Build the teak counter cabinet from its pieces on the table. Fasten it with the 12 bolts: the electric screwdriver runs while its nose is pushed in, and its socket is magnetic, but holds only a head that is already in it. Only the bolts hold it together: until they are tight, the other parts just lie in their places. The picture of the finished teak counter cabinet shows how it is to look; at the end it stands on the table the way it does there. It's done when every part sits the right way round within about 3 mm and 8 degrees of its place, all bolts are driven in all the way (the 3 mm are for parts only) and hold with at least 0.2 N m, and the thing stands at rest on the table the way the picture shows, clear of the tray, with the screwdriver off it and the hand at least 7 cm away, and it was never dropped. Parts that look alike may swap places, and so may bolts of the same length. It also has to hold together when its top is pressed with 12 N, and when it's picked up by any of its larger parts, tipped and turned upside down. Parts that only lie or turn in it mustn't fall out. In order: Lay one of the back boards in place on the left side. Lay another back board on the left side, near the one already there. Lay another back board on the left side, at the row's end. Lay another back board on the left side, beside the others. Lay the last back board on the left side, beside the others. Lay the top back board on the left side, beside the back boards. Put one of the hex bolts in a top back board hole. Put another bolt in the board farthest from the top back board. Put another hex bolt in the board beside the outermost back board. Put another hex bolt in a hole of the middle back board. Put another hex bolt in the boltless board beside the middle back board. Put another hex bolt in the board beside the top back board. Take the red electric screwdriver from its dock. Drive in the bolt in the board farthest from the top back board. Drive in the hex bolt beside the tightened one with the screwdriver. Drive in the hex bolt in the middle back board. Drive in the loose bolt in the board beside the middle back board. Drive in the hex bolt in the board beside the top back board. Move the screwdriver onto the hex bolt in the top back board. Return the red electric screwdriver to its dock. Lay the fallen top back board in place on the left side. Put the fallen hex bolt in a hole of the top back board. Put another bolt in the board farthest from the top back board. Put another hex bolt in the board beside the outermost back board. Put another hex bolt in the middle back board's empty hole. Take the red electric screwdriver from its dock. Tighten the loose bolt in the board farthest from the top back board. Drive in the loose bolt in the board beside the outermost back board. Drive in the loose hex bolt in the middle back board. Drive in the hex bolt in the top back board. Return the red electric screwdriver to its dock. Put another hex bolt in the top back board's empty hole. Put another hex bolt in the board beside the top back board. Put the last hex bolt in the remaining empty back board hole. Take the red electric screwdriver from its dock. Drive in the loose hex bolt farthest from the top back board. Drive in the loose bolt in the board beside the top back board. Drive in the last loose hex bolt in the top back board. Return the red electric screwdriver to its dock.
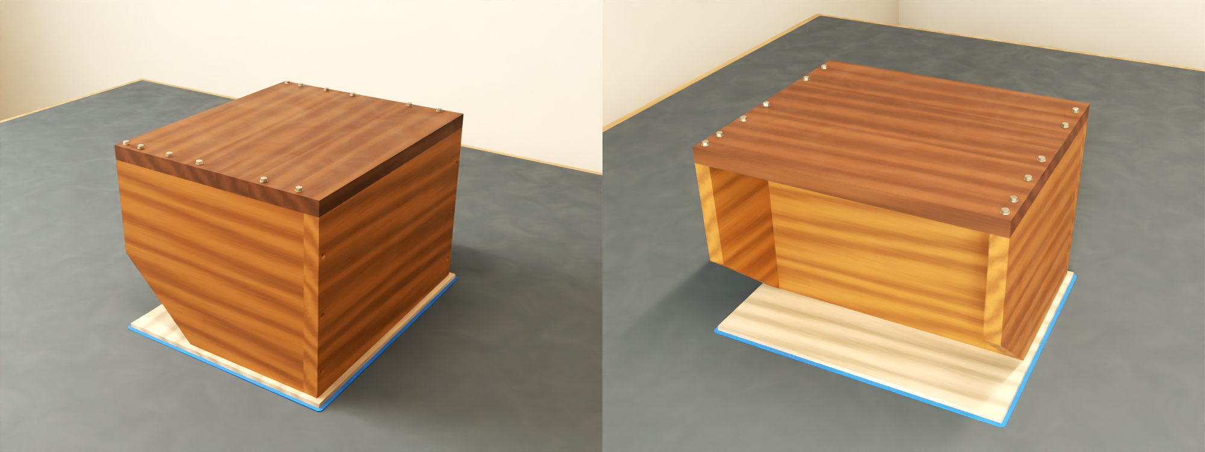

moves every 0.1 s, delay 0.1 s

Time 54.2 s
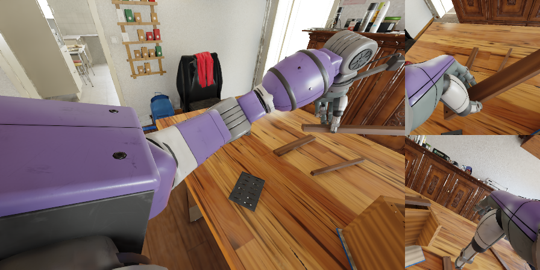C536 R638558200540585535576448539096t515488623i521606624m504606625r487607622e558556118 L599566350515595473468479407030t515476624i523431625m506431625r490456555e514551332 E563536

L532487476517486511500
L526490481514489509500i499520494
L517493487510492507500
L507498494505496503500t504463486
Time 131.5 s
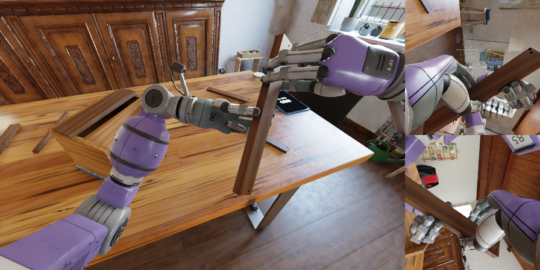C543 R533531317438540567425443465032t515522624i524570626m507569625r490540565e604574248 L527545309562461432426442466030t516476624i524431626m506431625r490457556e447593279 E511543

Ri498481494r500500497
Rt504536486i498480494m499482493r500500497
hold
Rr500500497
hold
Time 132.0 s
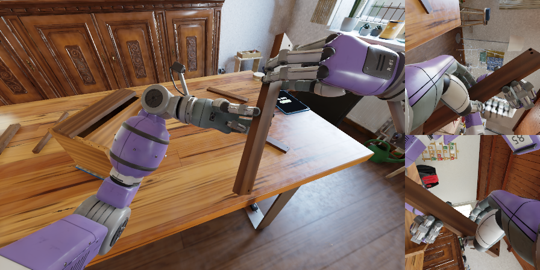C543 R533531317438540567425443465030t515524624i524569625m506569625r490540560e604574248 L527545309562461432426442466030t516476624i524431626m506431625r490457556e446593279 E511543

Rt503536486r500501497 Lt502468489i498518495m499516494
Ri498479493 Lt500486497i499508498m500507498
Rr500501498 Lt500501500i500499500m500499500
Rr500501498 Lt500501500i500499500
Lt500501500i500498500m500499500
Rr500501499 Lt500502500i500498500m500499500
Lt500504500i500496500m500496500
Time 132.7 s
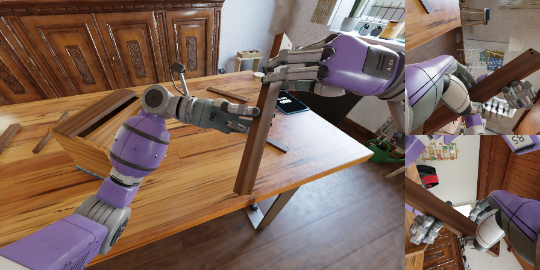C543 R533531317438540567425443465030t515524624i525569625m506569625r490542556e604574248 L527545309562461432426442466035t516479625i524429626m506429626r490457556e446593279 E511543

Rr500501500 Lt500509499i500492499m500490499r500502504
Rt504536486 Lt499511500i500489500m500484499r500501505
Li500492500m500490500r500501505
Lt499504500i500496500m500497500r500501505
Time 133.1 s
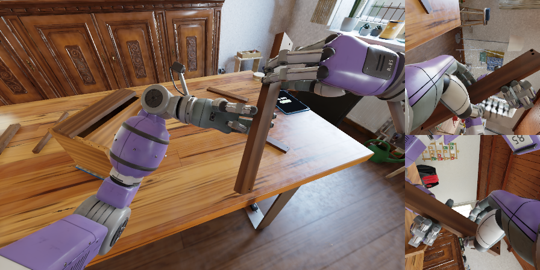C543 R533532317438540567425444465030t514523624i525569625m506569625r490543556e604574248 L527545309562461432426442466052t516486624i524420625m506419625r490458559e447593279 E511543

Lm500502500r500501505
Lr500501504
Rt505536486 Lr500501502
hold
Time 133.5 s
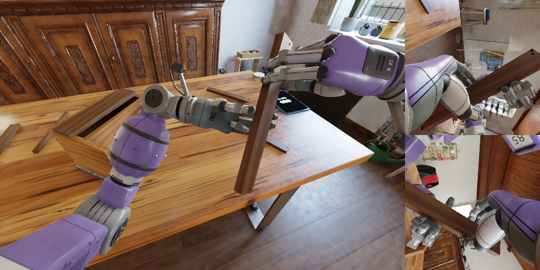C543 R533532317438540567425444465030t514523624i525569625m506569625r490543556e604574248 L527545309562461432426442466059t515490624i524416626m506416625r490459566e446593279 E511543

hold
hold
Rt506536486
hold
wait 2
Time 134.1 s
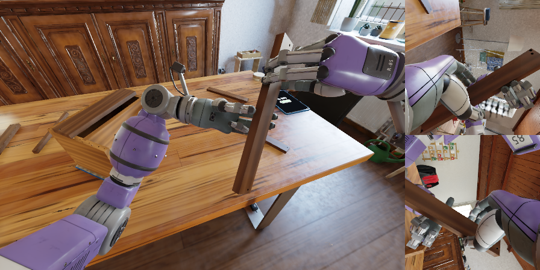C543 R533532317438540567425444465030t516523624i525569625m506569625r490543556e604574248 L527545309562461432426442466059t515490624i524416626m506416625r490460566e446593279 E511543

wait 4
Ri496479493
hold
hold
hold
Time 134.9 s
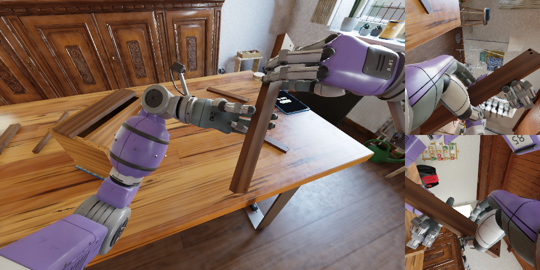C543 R533532317438540567425444465030t516523624i523569625m506568625r490543556e604574248 L527545309562461432426442466059t515490624i524416626m506416625r490460566e446593279 E511543

hold
Rt503536485
hold
hold
hold
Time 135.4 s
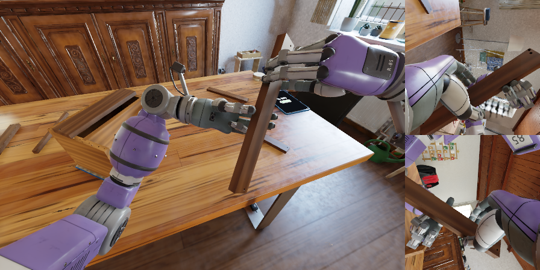C543 R533532317438540567425444465030t516523624i523569625m506568625r490543556e604574248 L527545309562461432426442466059t515490624i524416626m506416625r490460566e447593279 E511543

Rt504536486 L498501501
L495503505
L491506510
L485510516
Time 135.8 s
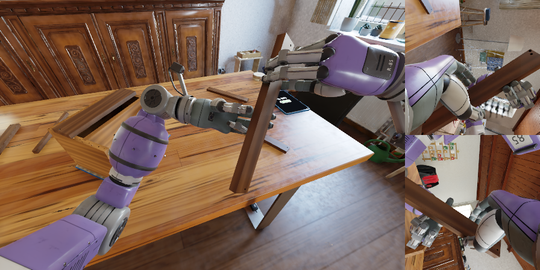C543 R533532317438540567425444465030t516523624i523569625m506568625r490543556e604574248 L526546310562461432426442466059t515490624i524416626m506416625r490460566e446593280 E511543

Rt503537486 L484511518500499501500
L491506515501495503500
L500501508503492505500
L507495501505488509500
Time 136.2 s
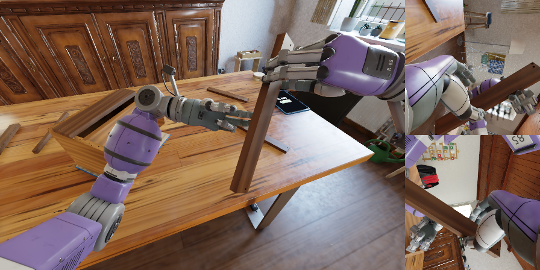C543 R533532317438540567425444465030t515523624i523569625m506568625r490543556e604574248 L520549317565462434428441463059t515490624i524416625m506416625r490460566e443592280 E511543

L509491499509485512500
L502490500513486514500
L493492503515489516500
L486493506516492516500
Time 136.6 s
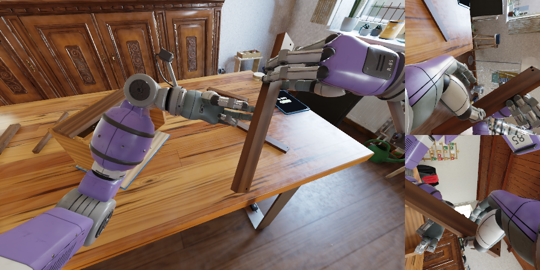C543 R533531317438540567425444465030t515523624i523569625m506568625r490543556e603574248 L523547318582483445448437443059t515490624i524416625m506416625r490460566e437589283 E511543

L481494508517494516500
Ri498480494 L476496509518496516500
R499500501 L471497511520497516500
R497502504497502499500 L467498513521498517500
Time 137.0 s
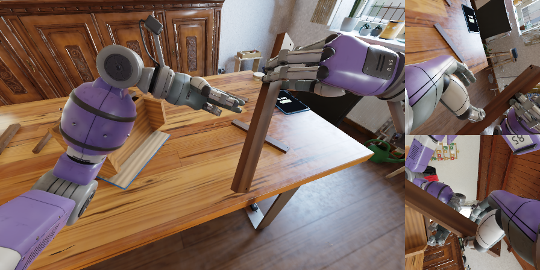C543 R533532317438540567425444465030t515523624i523569625m506568625r490543556e603574248 L516546321587517453469444423059t515490624i524416625m506416625r490460566e428579288 E511543

R493504510493504498500 L465499514521499517500
R487508518488508496500 L462500514521499516500
R482511524484511495500 L461501514521500515500
R480513527481512494500 L458501514521500516500
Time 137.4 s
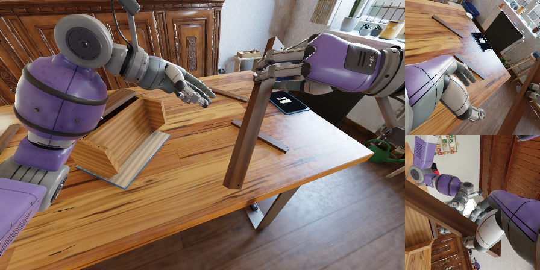C543 R530534322444549567422443476030t515523624i522569626m506568625r490543556e604571251 L500547327579551467483466407059t515490624i524416625m506416625r490460566e416570289 E511543

R479513529481513493500 L458502514521499516500
R479514529481513493500 L459503515520499515500
R479514528481513494500 L459504515519499514500
R479514530480513493500 L457505515519499514500
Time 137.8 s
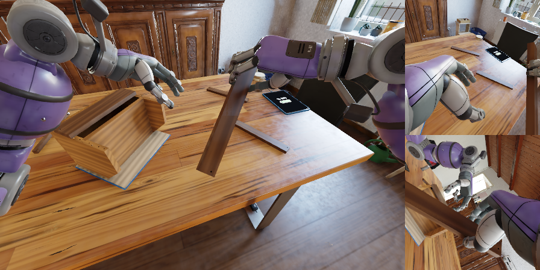C543 R522541334461572558414449507030t515523624i522569626m506568625r490543556e601561262 L481549335564576489489494401059t515490624i524416625m506416625r490460566e404565284 E511543

R478514531480513493500 L455505515520499514500
R478515532480514493500 L454505515520498514500
R478515533480514493500 L455505515520498514500
R479514532480513493500 L459505514518498513500
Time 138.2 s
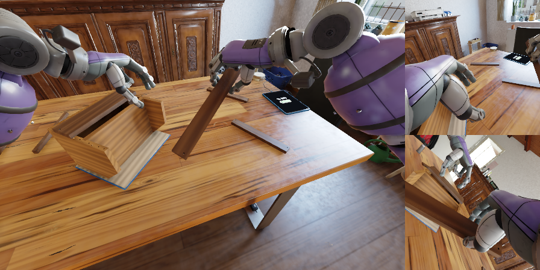C543 R513548347479590539414464537030t515523624i522569626m506568625r490543556e588552276 L461552343546587515490522403059t515490624i524416625m506416625r490460566e392562272 E511543

R479514531481512493500 L460506514517497512500
R479515531481513493500 L460507513517497512500e491509472
R480514528483512494500 L464507511515498511500
R485510521487509495500 L475505508510498507500
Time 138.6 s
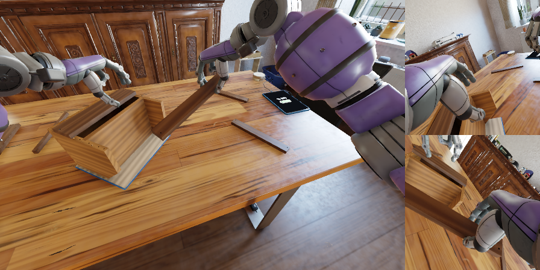C543 R505555360494599513421487560030t515523624i522569626m506568625r490543556e569541288 L442554350529587539486545411059t515490624i524416625m506416625r490460566e386563259 E511543

R492506512493505497500 L488502504505499503500
R497503505497502499500t503536486 L496500501
hold
hold
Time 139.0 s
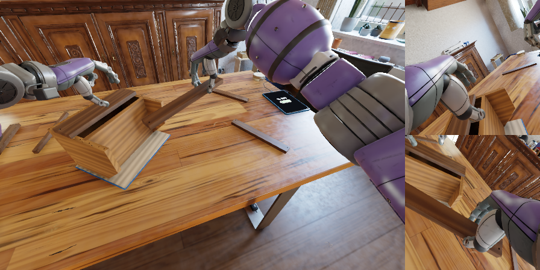C543 R501559366500600500426500567030t515523624i522569626m506568625r490543556e555534291 L435555352522585549484552416059t515490624i524416625m506416625r490460566e385566254 E511543

hold
hold
B500501501
B502505507
B506512516
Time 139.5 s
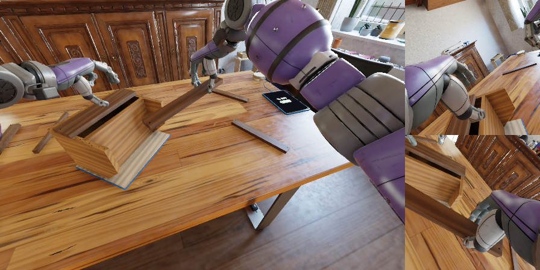C543 R501559366500600500426500567030t514523624i522569626m506568625r490543556e555534291 L435555352522585548484552416059t515490624i524416625m506416625r490460566e385566254 E511543

Ri499480493 B510519527
B513526536
B515530542
B516532544
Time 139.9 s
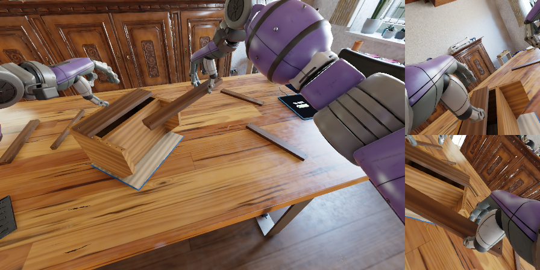C543 R501559366499600500426499567030t514523624i523568626m506568625r490543556e555534291 L434555352522585548484552416059t515490624i524416625m506416625r490460566e385566254 E511543

B516532544
B515530541
B513525535
B509518526
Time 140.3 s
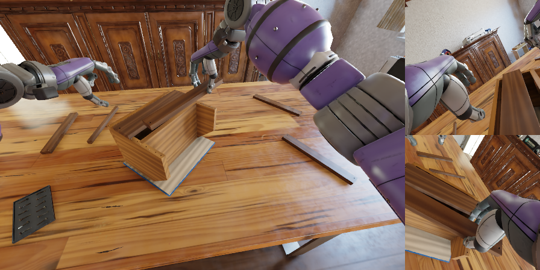C543 R501559366500600500426500567030t514523624i523568625m506568625r490543556e555534291 L435555352522585548484552416059t515490624i524416625m506416625r490460566e386566254 E511543

B505511516
Rt504537486
hold
hold
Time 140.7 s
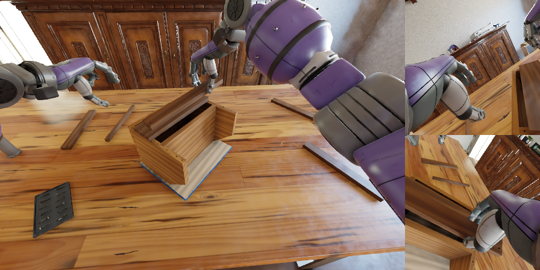C543 R501559366500600500426500567030t514523624i523568625m506568625r490543556e556534291 L435555352522585548484552416059t515490624i524416625m506416625r490460566e386566254 E511543

hold
hold
Ri498480493
Rt505537486
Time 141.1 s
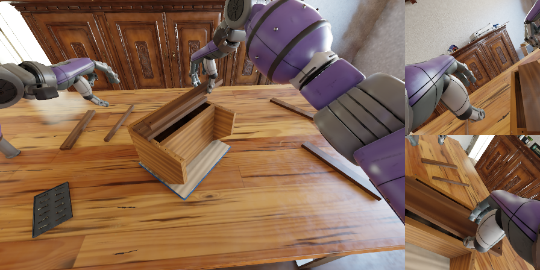C543 R501559366500600500426500567030t514523624i523568625m506568625r490543556e555534291 L435555352522585548484552416059t515490624i524416625m506416625r490460566e385566254 E511543

hold
hold
hold
R500500500
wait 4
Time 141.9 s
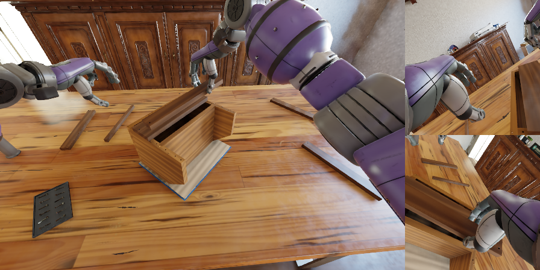C543 R501559366500600500426500567030t514523624i523568625m506568625r490543556e555534291 L435555352522585548484552416059t515490624i524416625m506416625r490460566e385566254 E511543

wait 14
Rm500483494
hold
hold
hold
hold
hold
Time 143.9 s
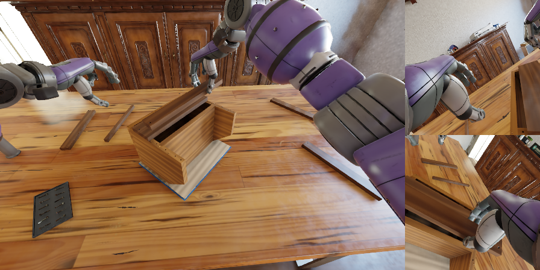C543 R501559366500600500426500567030t514523624i523568625m507568625r490543556e555534291 L435555352522585548484552416059t515490624i524416625m506416625r490460566e385566254 E511543

R500503500
R501507500499500501500
R502514499498500502500m499483493
R503520499497500503500
R503526500496499504500t505537486
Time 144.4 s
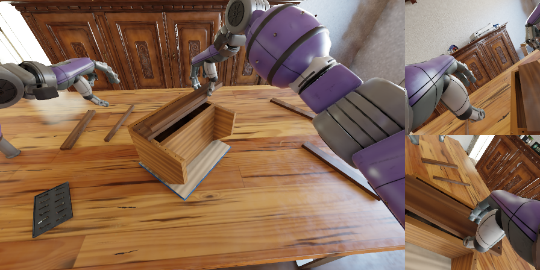C543 R501562366498600499426499567030t514523624i523568625m507568625r490543556e556536291 L435555352522585548484552416059t515490624i524416625m506416625r490460566e385566254 E511543

R503527500496499504500
R502525500497500503500
R502519500
R500512500499500501500
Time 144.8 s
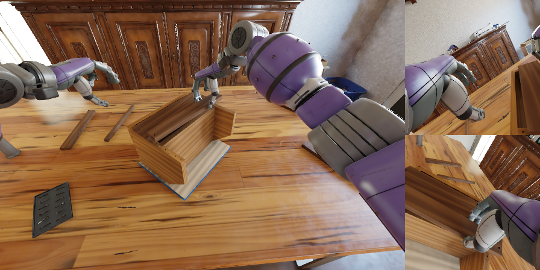C543 R502573365493600494426499567030t515523624i523568625m507568625r490543556e556543290 L435555352522585548484552416059t515490624i524416625m506416625r490460566e385566254 E511543

R499507500
R499503500t505537486
R500501500
hold
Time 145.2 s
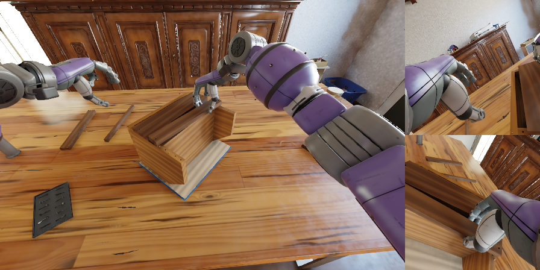C543 R502577365492599493426499567030t515523624i523568625m507568625r490543556e556545290 L435555352522585548484552416059t515490624i524416625m506416625r490460566e385566254 E511543

Rm499483494
hold
hold
hold
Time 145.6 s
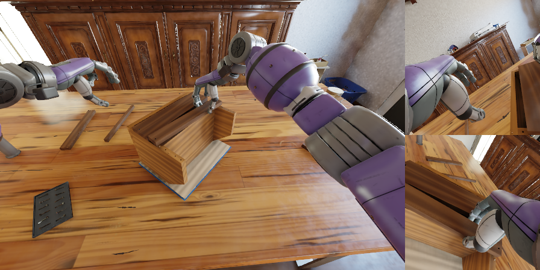C543 R502577365493599493426499567030t515523624i523568625m507568625r490543556e556545290 L435555352522585548484552416059t515490624i524416625m506416625r490460566e385566254 E511543

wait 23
R500500500500501500500
R499500500
R498501501
R498501501500500499500
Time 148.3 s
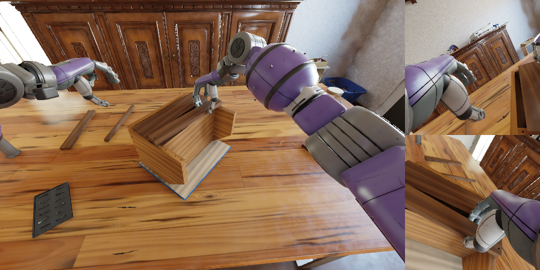C543 R502577365493600493426499567030t515523624i523568625m507568625r490543556e556545290 L435555352522585548484552416059t515490624i524416625m506416625r490460566e385566254 E511543

R498501501
hold
R499502500
R500503500500500499500
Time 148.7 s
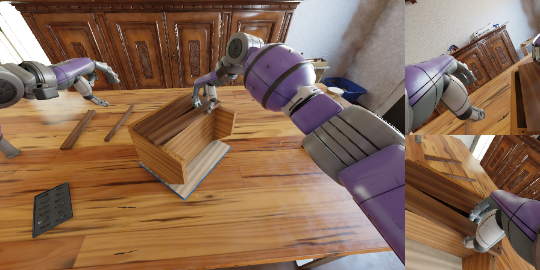C543 R501578366494600493426500567030t515523624i523568625m507568625r490543556e555545290 L435555352522585548484552416059t515490624i524416625m506416625r490460566e385566254 E511543

R500503500501500499500
hold
R500503500
hold
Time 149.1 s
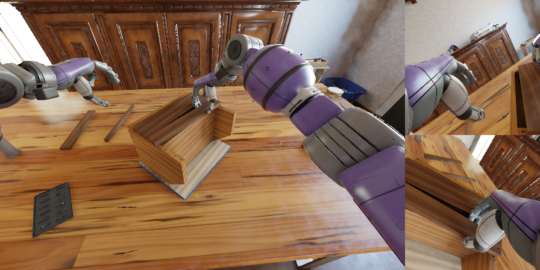C543 R501578366494600495426499567030t515523624i523568625m507568625r490543556e556546290 L435555352522585548484552416059t515490624i524416625m506416625r490460566e385566254 E511543

hold
Rt505537486
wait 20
Rt506537486
hold
hold
hold
hold
Rt504529491i498485495m499487495
Rt501510498i499495499m500496499
Rt500499500i500501500m500501500
Rt500499500i500502500m500502500
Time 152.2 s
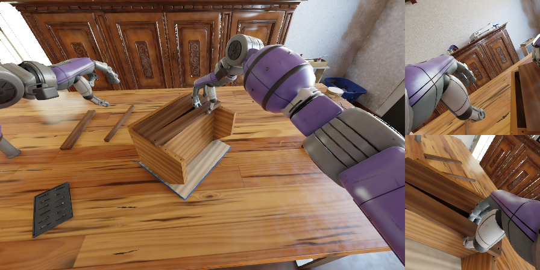C543 R501578366494600495426499567032t515522624i523569626m507568625r490543556e556546290 L435555352522585548484552416059t515490624i524416625m506416625r490460566e385566254 E511543

Rt500499500i500502500m500502500
Rt500499499i500502500m500503500
Rt500498499i500504500m500506500r500499502
Rt500499500m500507501r500499505
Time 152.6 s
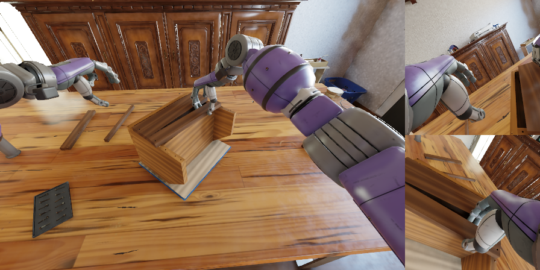C543 R501578366494600495426499567036t515519624i523571626m507569624r490543556e556546290 L435555352522585548484552416059t515490624i524416625m506416625r490460566e385566254 E511543

Rt500500501m499508501r500497507
Rt500501501m499508502r500498507
Rt500502500
R499502501m500508502r500500503
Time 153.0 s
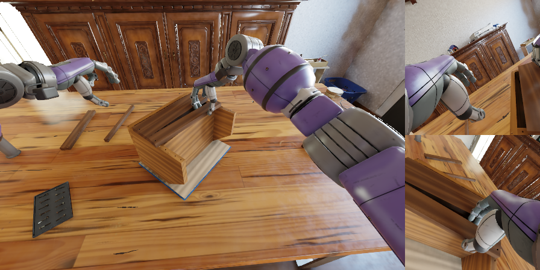C543 R501578366494600495426499567039t515518625i523574626m506571624r490540564e556546290 L435555352522585548484552416059t515490624i524416625m506416625r490460566e385566255 E511543

Rm500509502
R498501501
Rm500510502
R498502501
Rm500510502
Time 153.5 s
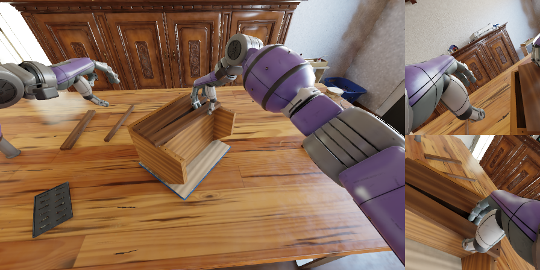C543 R501578366494600495426499567039t515519624i523574626m506572625r490540566e555546290 L435555352522585548484552416059t515490624i524416625m506416625r490460566e385566255 E511543

Rm500511502
hold
Rm500510502
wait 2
Rm500511502
Rt500499500i501501500m500513501
R499502501501499501500t500498500i501502500m500514501
R500501501504499503500m500512501
R502501501507498505500t500499500i500501500m501512502
R503500500510496507500
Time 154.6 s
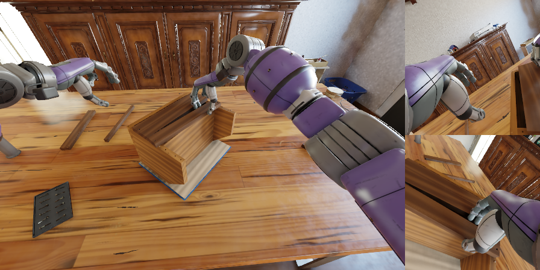C543 R501578366492600498426496567043t515518624i524576626m506576625r490540566e557547289 L435555352522585548484552416059t515490624i524416625m506416625r490460566e385566255 E511543

R504498499511496508500
R504497499511497508500m500506501
R502499500508497507500m500498500
R499499502506497505500m499492499
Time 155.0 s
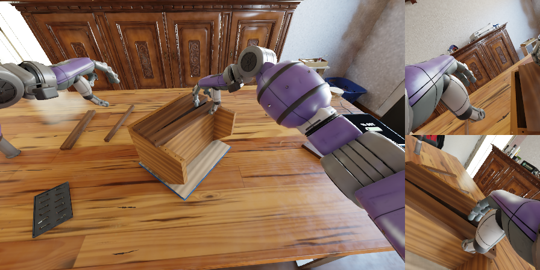C543 R502577366481597513424477561048t515518624i524576626m507585627r490540566e566555285 L435555352522585548484552416059t515490624i524416625m506416625r490460566e385566254 E511543

R496499504m500492499
R493500505m500494499
R492500505
R494501505
